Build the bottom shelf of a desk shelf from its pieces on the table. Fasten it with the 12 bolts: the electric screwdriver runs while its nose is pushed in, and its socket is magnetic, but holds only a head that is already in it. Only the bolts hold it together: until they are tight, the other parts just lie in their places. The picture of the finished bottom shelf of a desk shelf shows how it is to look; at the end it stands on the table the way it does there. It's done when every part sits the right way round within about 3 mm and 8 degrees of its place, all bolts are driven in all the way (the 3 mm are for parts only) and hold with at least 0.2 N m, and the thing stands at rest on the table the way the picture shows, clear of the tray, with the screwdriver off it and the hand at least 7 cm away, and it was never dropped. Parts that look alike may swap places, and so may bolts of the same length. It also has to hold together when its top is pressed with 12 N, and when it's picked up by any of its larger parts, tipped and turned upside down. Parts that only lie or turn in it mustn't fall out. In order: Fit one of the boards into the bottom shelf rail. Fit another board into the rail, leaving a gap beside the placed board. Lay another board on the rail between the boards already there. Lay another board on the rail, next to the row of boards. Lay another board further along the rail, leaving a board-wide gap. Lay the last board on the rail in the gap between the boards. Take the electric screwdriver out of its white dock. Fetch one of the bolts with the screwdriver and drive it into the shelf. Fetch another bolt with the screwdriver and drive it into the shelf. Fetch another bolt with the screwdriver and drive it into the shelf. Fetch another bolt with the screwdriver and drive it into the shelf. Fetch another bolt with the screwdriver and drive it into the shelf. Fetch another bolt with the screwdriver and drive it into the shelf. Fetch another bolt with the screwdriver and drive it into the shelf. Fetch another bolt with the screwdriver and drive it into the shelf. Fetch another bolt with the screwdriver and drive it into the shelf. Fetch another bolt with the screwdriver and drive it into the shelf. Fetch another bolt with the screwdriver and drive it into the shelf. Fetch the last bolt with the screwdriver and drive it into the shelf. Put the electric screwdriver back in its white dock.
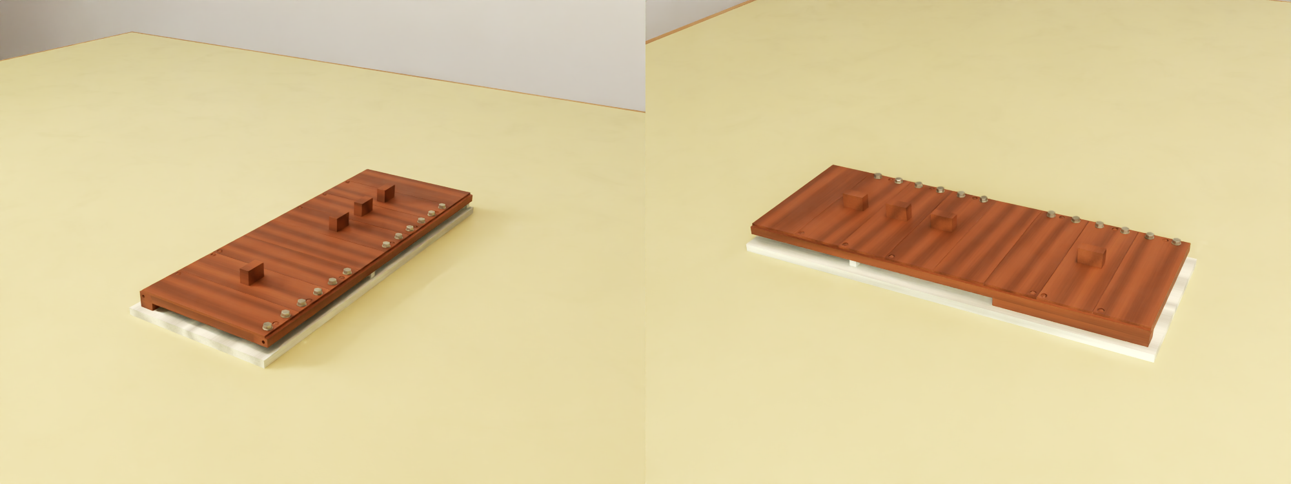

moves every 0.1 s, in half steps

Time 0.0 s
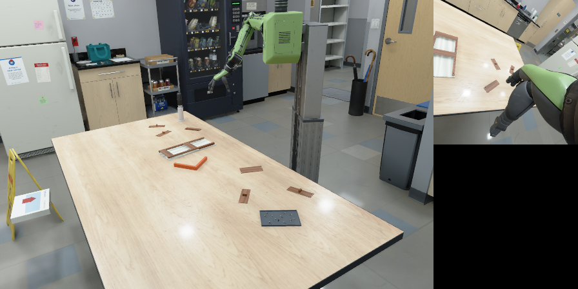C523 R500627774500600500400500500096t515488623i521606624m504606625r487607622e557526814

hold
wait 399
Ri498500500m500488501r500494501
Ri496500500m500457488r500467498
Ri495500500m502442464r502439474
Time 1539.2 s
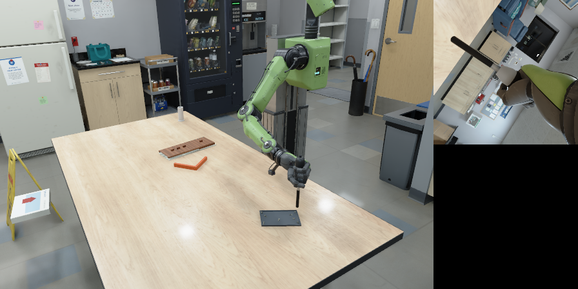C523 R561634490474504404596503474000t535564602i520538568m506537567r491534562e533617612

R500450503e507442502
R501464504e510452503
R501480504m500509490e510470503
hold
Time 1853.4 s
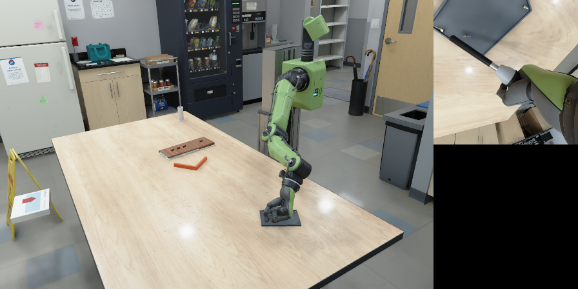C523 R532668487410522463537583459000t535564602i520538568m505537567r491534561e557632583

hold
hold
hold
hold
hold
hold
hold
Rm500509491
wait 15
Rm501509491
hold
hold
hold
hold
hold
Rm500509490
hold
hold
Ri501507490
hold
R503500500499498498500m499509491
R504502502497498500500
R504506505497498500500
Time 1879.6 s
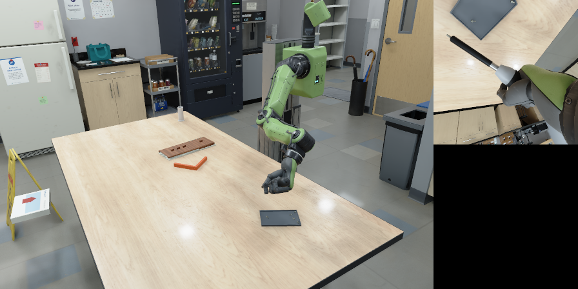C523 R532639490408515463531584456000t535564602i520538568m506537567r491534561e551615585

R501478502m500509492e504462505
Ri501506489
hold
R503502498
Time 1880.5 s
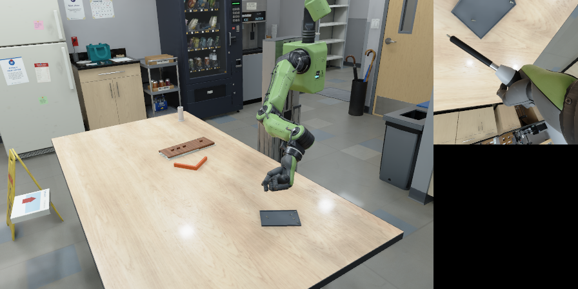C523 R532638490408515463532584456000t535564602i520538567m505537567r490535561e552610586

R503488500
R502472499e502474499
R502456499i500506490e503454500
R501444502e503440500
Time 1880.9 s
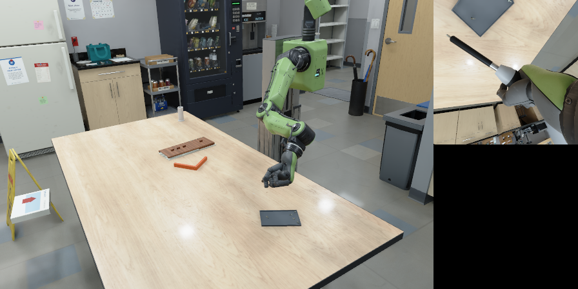C523 R532633490408515463532584456000t535564602i520538567m505537567r490535561e552606586

R501440502e503436500
R502438499m500509492e503430500
R502442499i501506490e504430502
R503448500e502434503
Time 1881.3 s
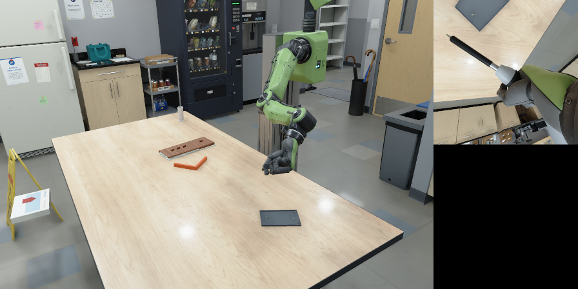C523 R532620490408515463531584456000t535564602i520538567m505537567r490535561e552595585

R501460502e502444503
R501478502e504462505
Rm501510492
hold
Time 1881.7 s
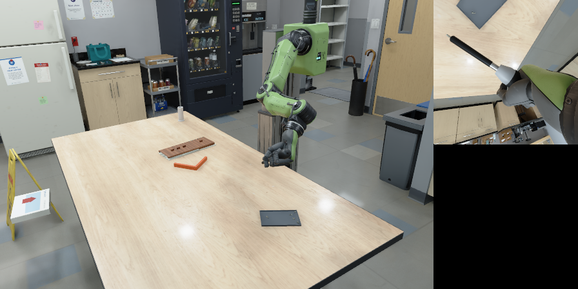C523 R531615490408515463532584456000t535564602i520538567m505537567r490535561e551587586

hold
hold
hold
Rr499509492
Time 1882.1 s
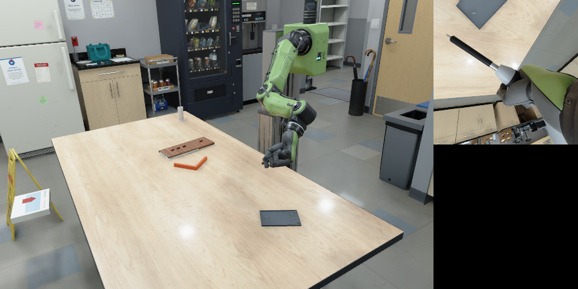C523 R531615490408515463532584456000t535564602i520538567m506537567r490535561e552588586

Rm500509492
B500500499
R497498500 B500500495
R487500503500504500500 B500500487
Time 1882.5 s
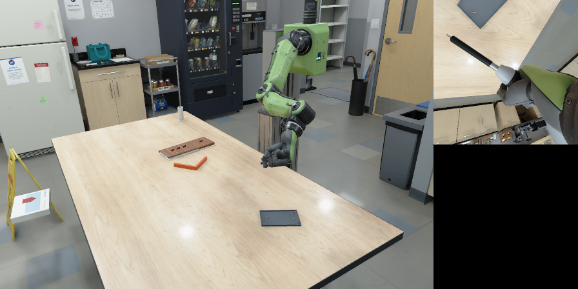C523 R530615490408515463532584456000t535564602i520538567m506537567r490534560e551588586

R471500508500506500500m499509492 B500500478
R459502512501508502500 B500500470
R454502513501510502500 B500500462
R456502512501510502500 B500500455
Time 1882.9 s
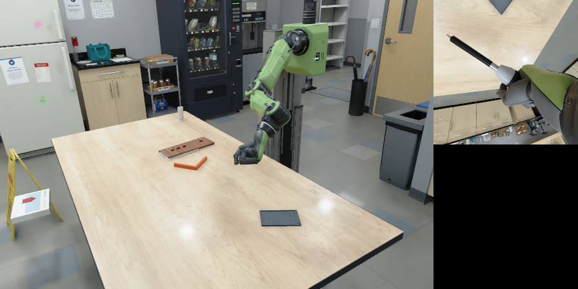C523 R502616502403513480522585451000t535564602i520538567m505537567r490534560e540586592

R459500512500508503500 B500500448
R461502515500508503500 B500500442
R462502517500508500500 B500500436
R465502517500508500500r499510493e493492501 B500500431
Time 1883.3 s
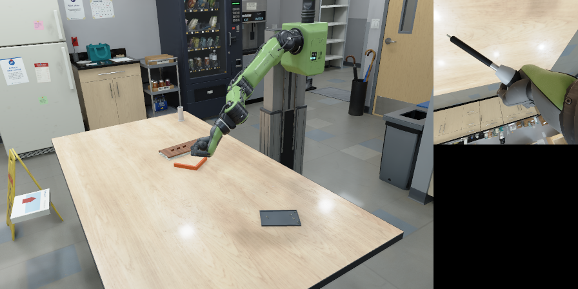C523 R462616528401511503508585448000t535564602i520538567m505537567r490534560e522584605

R471500518501508502500 B500500427
R477504516501506502500 B500500423
R477496513500506500500 B500500419
R482502516500506500500m501509492 B500500416
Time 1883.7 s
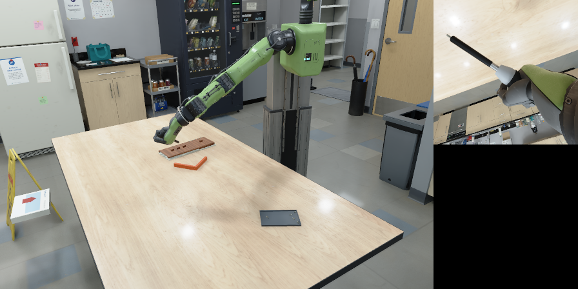C523 R424617569405510531492585448000t535564602i520538567m505537567r490534561e503583626

R485498514500504500500 B500500414
R490498510 B500500414
R495498506 B500500413
B500500414
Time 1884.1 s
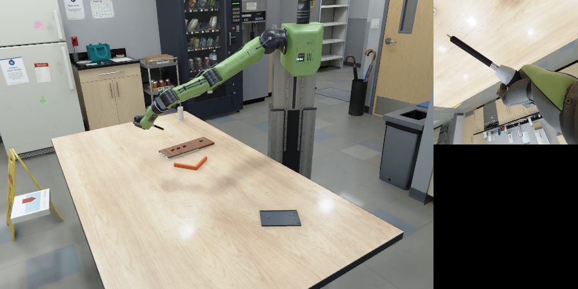C523 R397617621417509555478585453000t535564602i520538567m506537567r490534561e490582654

R502498499 B500500416
R505496494i501507491 B500500418
R507496487499498498500 B500500422
R509496483499496498500m499509492 B500500425
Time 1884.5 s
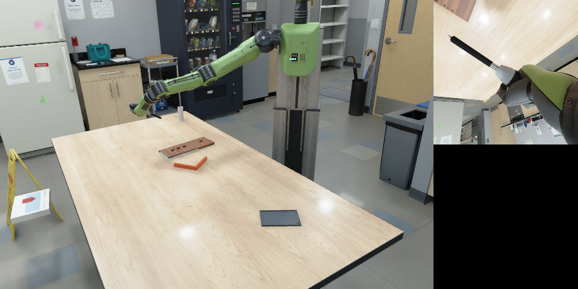C523 R387617670431509572468585459000t535564602i520538568m506537567r490534561e484583683

R510496477499496498500 B500500430
R509496473499496498500 B500500436
R509496465496494498500 B500500442
R508496461497492500500 B500500448
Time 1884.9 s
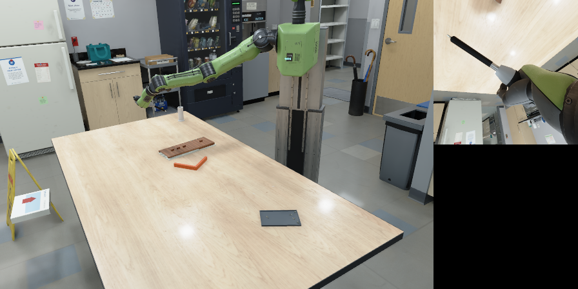C523 R387617705442511581463585462000t535564602i520538568m505537567r490535561e485584705

R508496461497492500500 B500500455
R507494457496492498500 B500500463
R504494454496492498500 B500500470
R505494451496490498500i501506490 B500500478
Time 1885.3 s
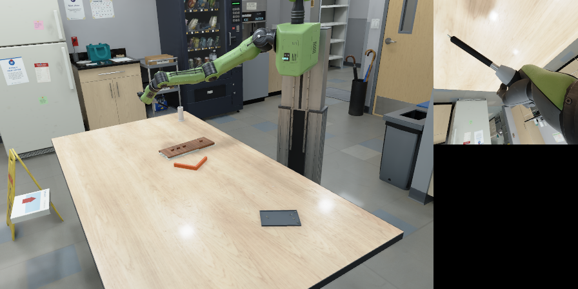C523 R390616718446512583462584462000t535564602i520538568m505537567r490535561e487585717

R504494449496490498500 B500500486
R504494449496490498500r500510492
R502494450496490498500m500510492
R502496460496492498500
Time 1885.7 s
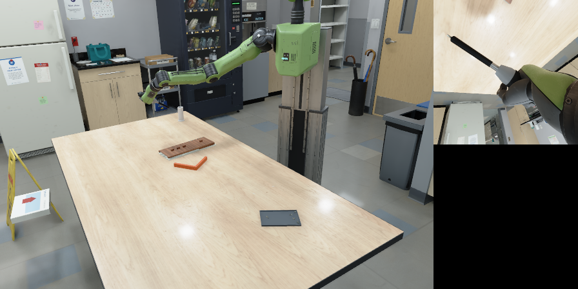C523 R391615712441515580465584458000t535564602i520538568m505537567r491534560e488587717

R500496474
R500498487499496498500
R499500493499498498500
hold
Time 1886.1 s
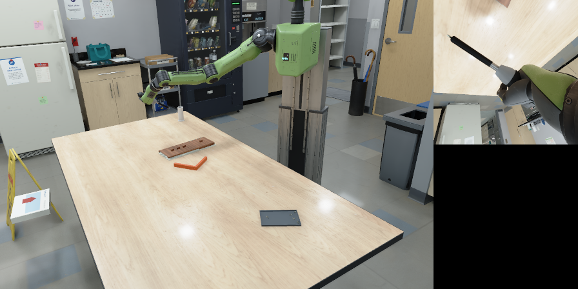C523 R391615709440516578466584457000t535564602i520538568m505537567r491534560e488587716

Rm501509492
Rr499510493
Ri500506490
R502498499
hold
Rm500509492
Rr498509493
hold
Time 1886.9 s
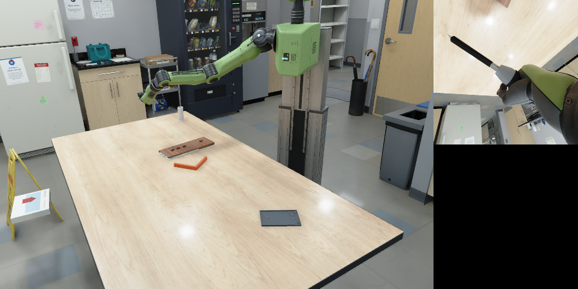C523 R391615709440516579466584457000t535564602i520538567m506537567r490534561e488587716

R498502497498498501500m499509492
R492510493496492505500
R489522489495486509500
R482534484493478513500
